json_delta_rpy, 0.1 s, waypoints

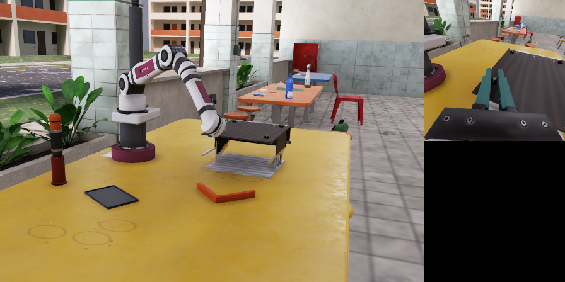R 341 -30 928, -31 93 -18, 95 31 -1, 12. Camera 773 -1317 1193, -31 92 -23, 94 33 3

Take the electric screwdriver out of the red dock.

{"arm": {"position": {"x": -5.5, "y": -6.4, "z": 13.1}, "rotation": {"roll": 0.7, "pitch": -0.6, "yaw": 0.2}}}
